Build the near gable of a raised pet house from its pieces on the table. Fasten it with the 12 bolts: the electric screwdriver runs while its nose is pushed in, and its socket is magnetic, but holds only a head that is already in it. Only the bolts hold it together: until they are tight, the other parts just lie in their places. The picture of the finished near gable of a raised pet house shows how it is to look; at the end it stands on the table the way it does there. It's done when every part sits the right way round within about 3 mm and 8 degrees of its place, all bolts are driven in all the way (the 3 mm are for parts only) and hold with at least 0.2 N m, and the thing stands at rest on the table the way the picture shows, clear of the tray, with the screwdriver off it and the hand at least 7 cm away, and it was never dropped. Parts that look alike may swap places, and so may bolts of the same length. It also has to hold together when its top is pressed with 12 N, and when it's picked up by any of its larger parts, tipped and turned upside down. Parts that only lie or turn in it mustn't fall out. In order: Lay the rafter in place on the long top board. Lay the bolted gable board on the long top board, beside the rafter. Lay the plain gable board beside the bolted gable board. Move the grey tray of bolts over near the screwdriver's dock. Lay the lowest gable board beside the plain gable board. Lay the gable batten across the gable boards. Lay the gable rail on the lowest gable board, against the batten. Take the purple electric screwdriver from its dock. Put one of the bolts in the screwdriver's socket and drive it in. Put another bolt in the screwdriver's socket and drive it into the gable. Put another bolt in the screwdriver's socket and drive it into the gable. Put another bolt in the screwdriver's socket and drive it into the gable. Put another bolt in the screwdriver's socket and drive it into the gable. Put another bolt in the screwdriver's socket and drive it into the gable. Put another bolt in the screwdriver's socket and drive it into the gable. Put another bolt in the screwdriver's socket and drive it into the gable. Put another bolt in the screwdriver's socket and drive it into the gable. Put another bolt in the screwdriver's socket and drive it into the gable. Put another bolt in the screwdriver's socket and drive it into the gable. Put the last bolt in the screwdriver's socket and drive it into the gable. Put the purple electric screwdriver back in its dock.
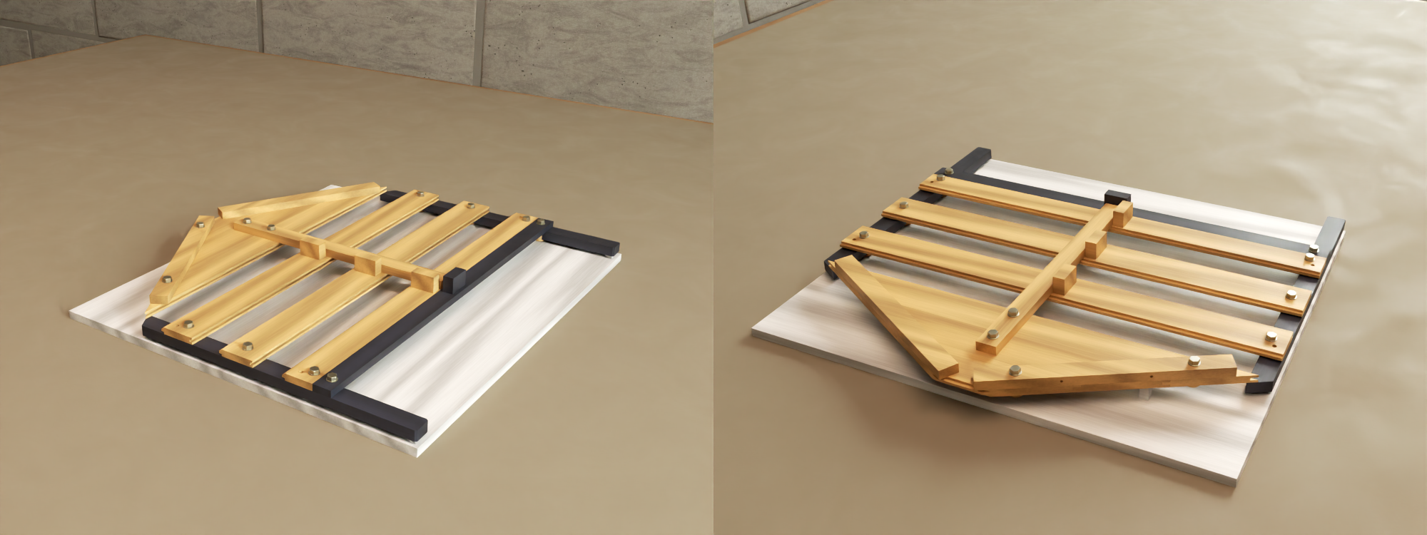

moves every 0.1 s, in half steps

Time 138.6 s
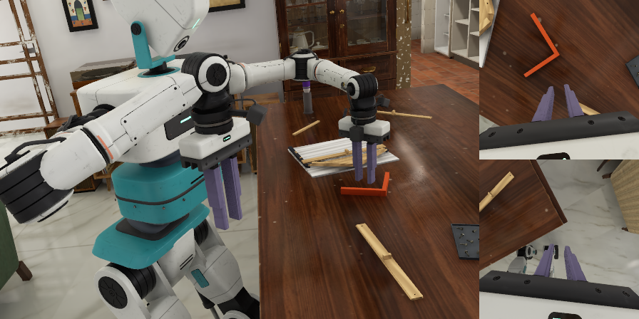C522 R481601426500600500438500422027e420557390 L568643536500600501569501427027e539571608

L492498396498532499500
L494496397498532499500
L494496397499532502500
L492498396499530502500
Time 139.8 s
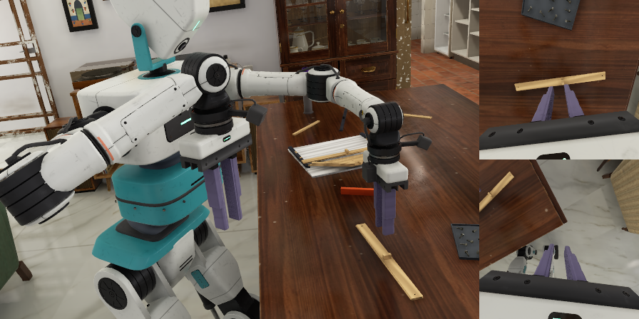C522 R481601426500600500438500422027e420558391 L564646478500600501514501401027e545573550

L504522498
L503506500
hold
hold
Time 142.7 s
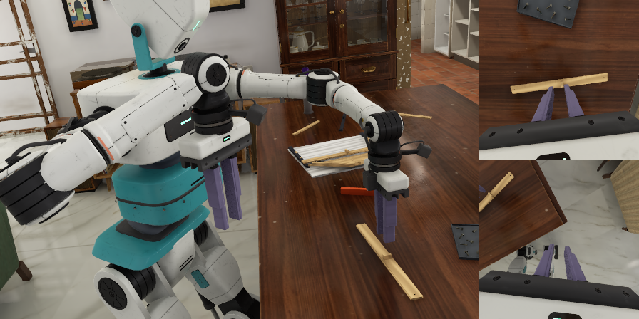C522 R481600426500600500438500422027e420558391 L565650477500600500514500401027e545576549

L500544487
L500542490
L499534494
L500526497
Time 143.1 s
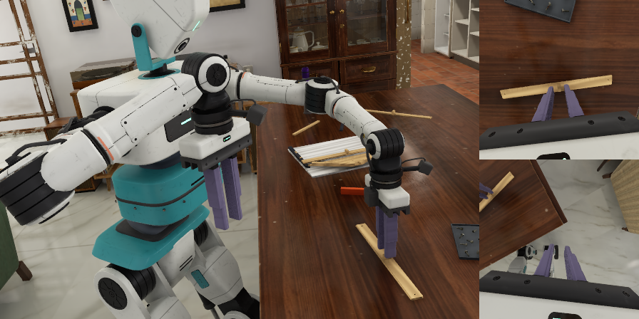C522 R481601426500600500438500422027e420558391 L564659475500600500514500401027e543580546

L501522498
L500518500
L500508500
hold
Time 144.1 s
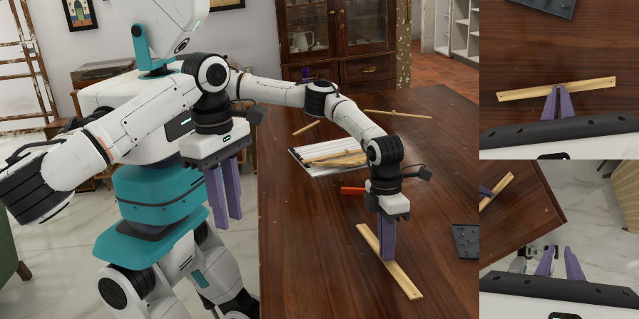C522 R481601426500600500438500422027e420558391 L564662475500600500514500401007e542582546

hold
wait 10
L500492500
L500472500
L500452503
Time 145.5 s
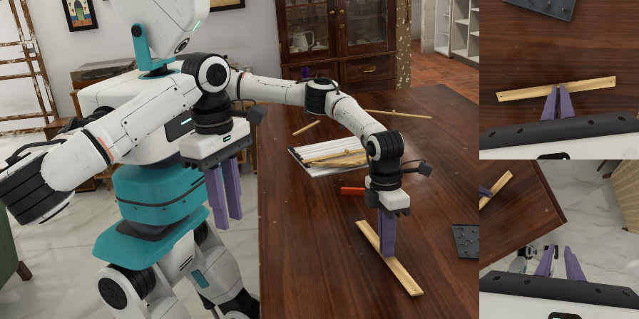C522 R482601426500600500438500422027e420558391 L565658475500600500514500401007e543581546

L501446511500498500500
L503452528502492501500
L504466555502484501500
L502480579500478500500
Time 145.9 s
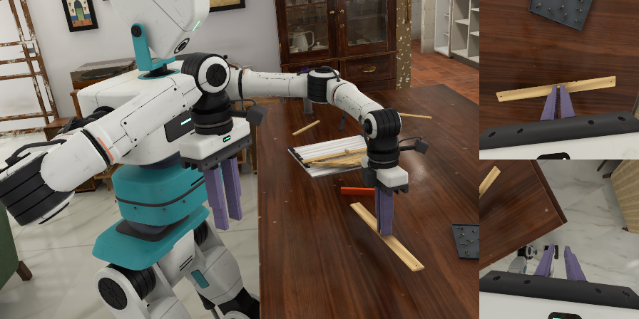C522 R481601426500600501438501422027e420558391 L565648484501600501523500403007e546575554

L503492595499474502500
L504496603500472503500
L505498605502472501500
L508498604502472501500e494490596
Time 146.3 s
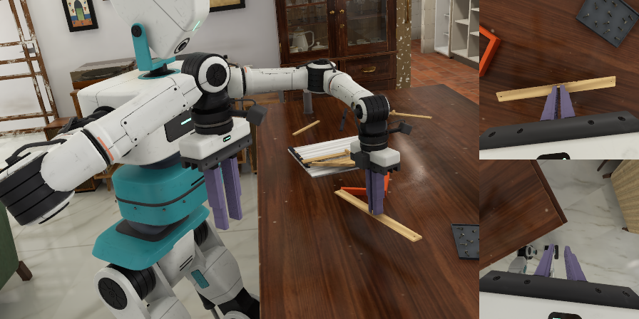C522 R482601426500600501438501422027e420558391 L566647506501600500542499409007e548575577

L509500606502470501500
L508500607502470501500
L507502606502472501500
L508500604502472501500
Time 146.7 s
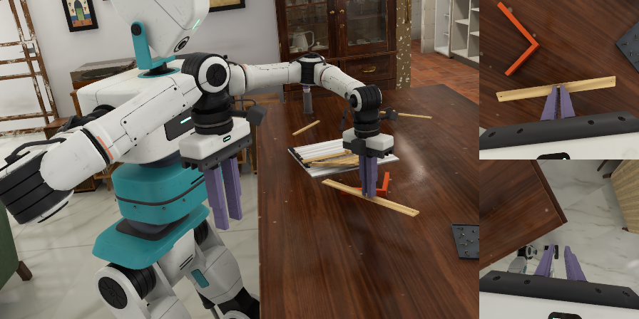C522 R482601426500600501438501422027e420557390 L568647529501600500561500421007e543573598

L505498605502472501500
L504496606502472501500
L502496605502470501500
L501498604502470501500
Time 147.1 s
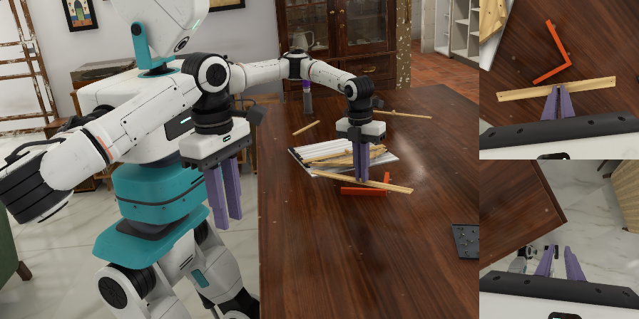C522 R481601426500600501438501422027e420557390 L569647553500600500578500437007e534572616

L504498603502472501500
L504498603500472500500
L505498605500472500500
L505498605503472500500
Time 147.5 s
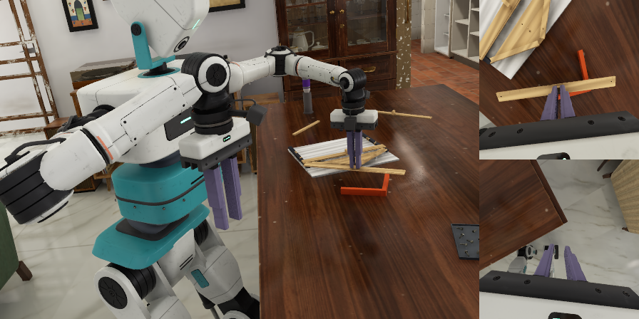C522 R481600426500600501438501422027e420557390 L570646576500600500589500455007e521570630

L504498606503470500500
L503498608500470500500
L504498606500472500500e447498534
L506498603502472501500
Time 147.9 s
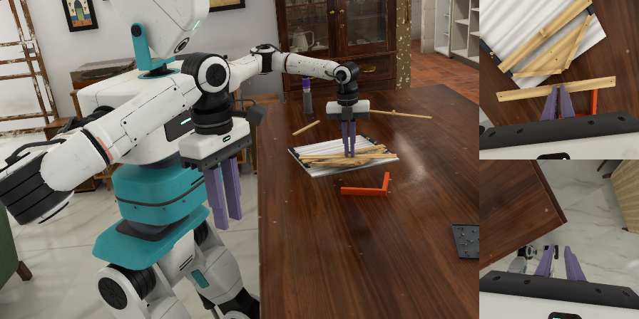C522 R481601426500600500438500422027e420558391 L570646599500600500597500476007e509568639

L505498602502472501500
L504498603501470498500
L505500605501470498500e466500516
L507498606503472500500
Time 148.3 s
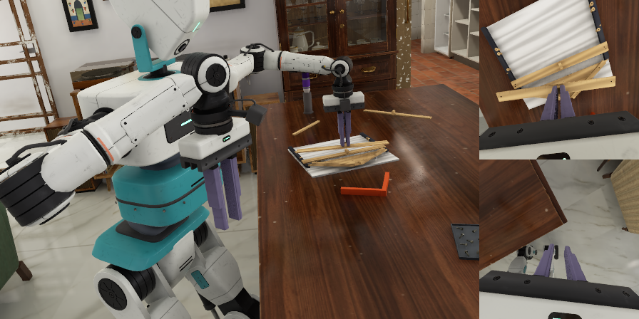C522 R481601426500600500438500422027e420558391 L571646622500600500600500498007e501568643

L507496606502472501500
L505498599500472500500
L505504586501476498500
L504514565503484500500
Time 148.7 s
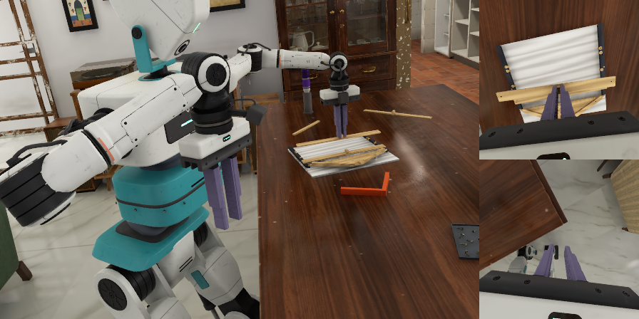C522 R481600426500600500438500422027e420558391 L572646642499600500598501517007e498567644

L501526534503492500500
L500528510501496498500
L502516501
L500504500500500500500
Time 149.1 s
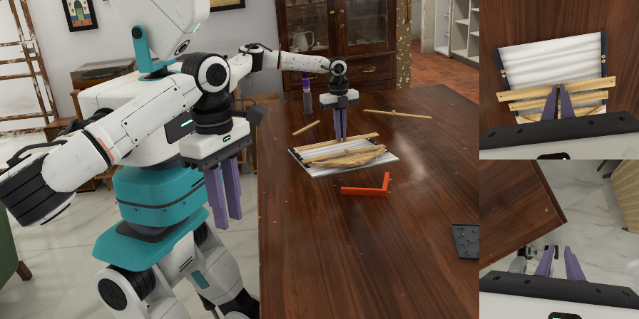C522 R481601426500600500438500422027e420558391 L572650645500600501598500520007e499567644

hold
hold
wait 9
L500504500
L501508498
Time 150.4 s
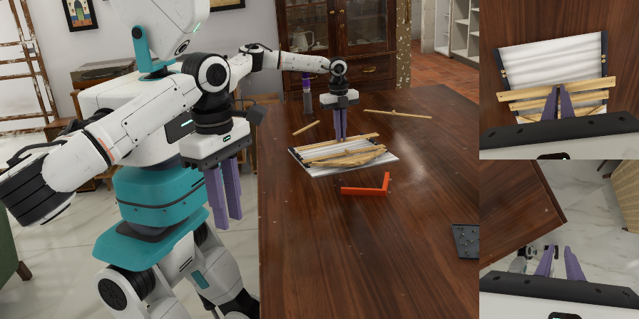C522 R481601426500600500438500422027e420558391 L572651645499600501598500520007e499567644

L501510498
L500510500
L498510499
L498510499
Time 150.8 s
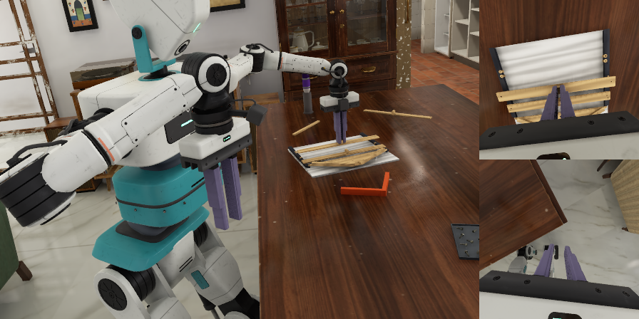C522 R481601426500600500438500422027e420558391 L572653645499600501598500520007e499567644

L500510500
L500510500
L501510498
L500510497
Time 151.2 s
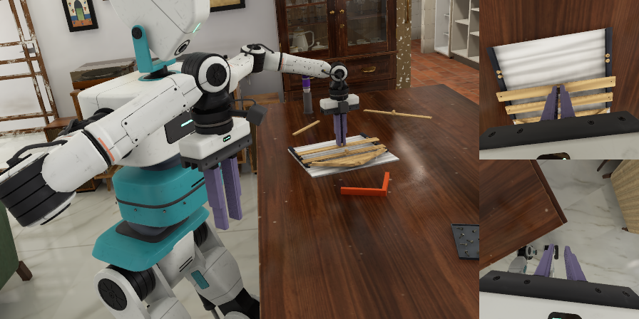C522 R481601426500600500438500422027e420558391 L572655645499600501598500520007e500567644

L500508500
L500508500
L500506500
L500506500
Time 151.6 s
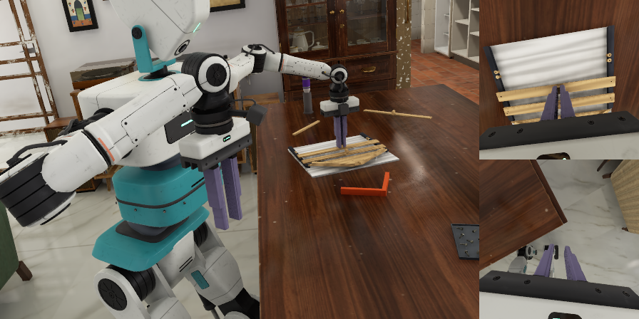C522 R482601426500600500438500422027e420558391 L572657645499600501598500520007e500568643

L500506500
hold
L500504500
L501506498
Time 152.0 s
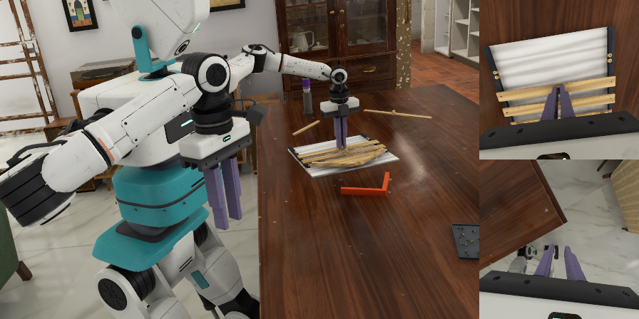C522 R481601426500600500438500422027e420558391 L572658645499600501598500520007e501568643

L501508498
L500500500
hold
hold
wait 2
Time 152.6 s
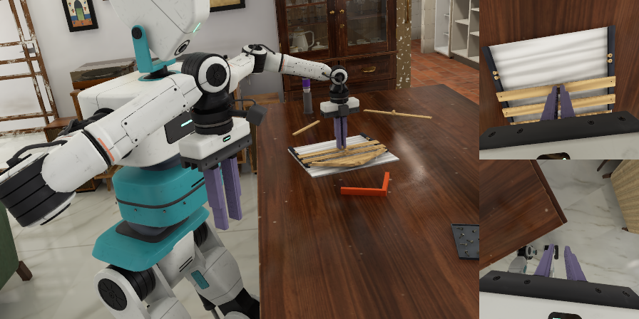C522 R481600426500600500438500422027e420558391 L572658645499600501598500520007e501568643

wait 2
L500502500
L500504500
L499504502
L497504500
L497504497
hold
L500504497
L501504496
L503504497
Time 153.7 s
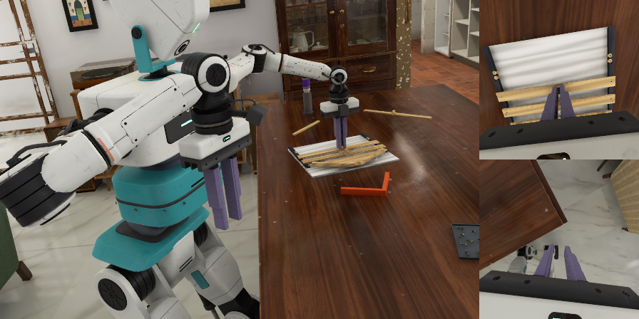C522 R481601426500600500438500422027e420558391 L572658645500600501598500520007e501568643

L504506498
L503504500
hold
L502504501
L500504500
hold
L501504498
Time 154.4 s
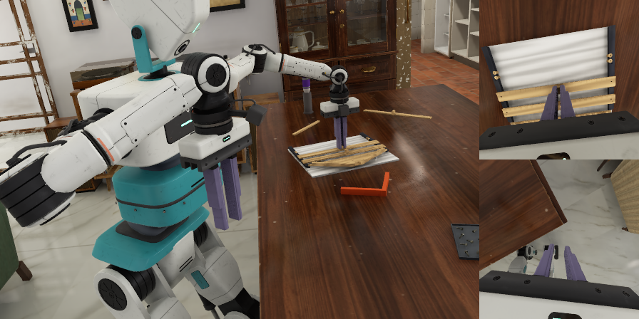C522 R481601426500600501438500422027e420558391 L572658645499600501598501520007e501568643

hold
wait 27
L501504498500500500514
L501504498500500500513
hold
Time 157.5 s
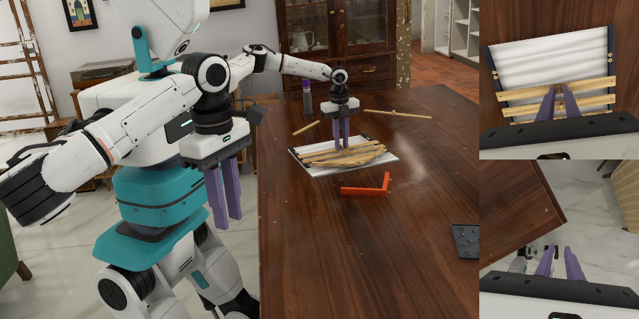C522 R481601426500600500438500422027e420558391 L573658645499600501598501520021e501568643

hold
L499490502
L499470502
L498448499
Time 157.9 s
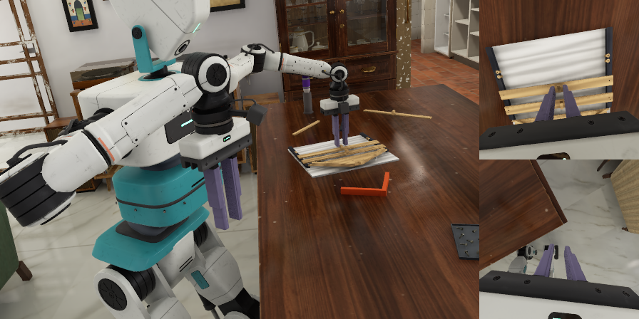C522 R482600426500600500438500422027e420558391 L572654645499600501598500520020e500567643

L498432493500502500500
L492432475500510500500
L485444446500520500500
L478454423499526502500
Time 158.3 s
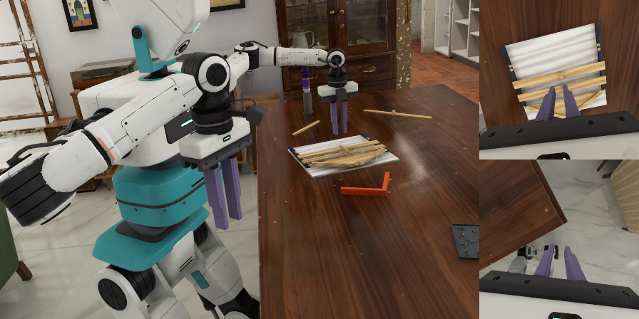C522 R481600426500600500438500422027e420558391 L570640636500600501600500510020e496566645

L476460409499532502500
L475462405499534502500e497506500
L471464402499534502500
L471464399499534502500
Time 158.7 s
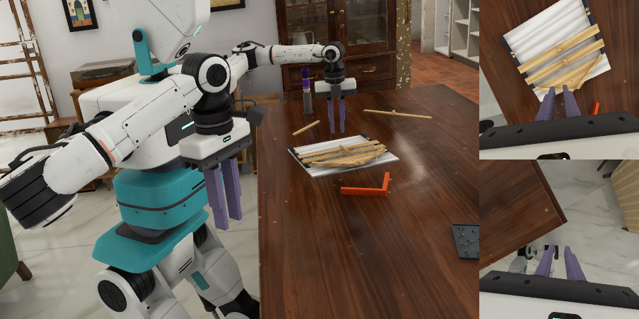C522 R482600426500600501438500422027e421559391 L564632615500600502599500484020e495566645

L472462398499534502500
L474464396499534502500
L474464396499534502500
L474464396499534502500
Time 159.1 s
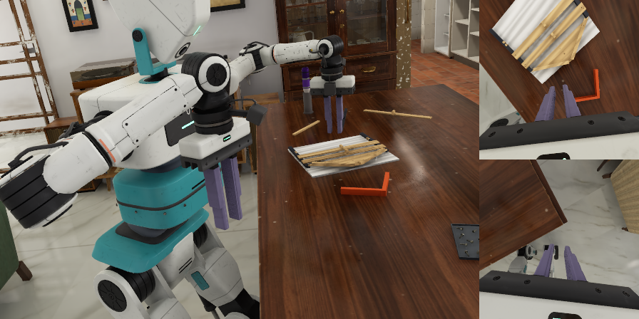C522 R482600426500600500438500422027e421559391 L558623593501600502591500459020e501567643

L471464396499532502500
L470464398499532502500e562504465
L471462399499534502500
L473462400499534502500e571500447
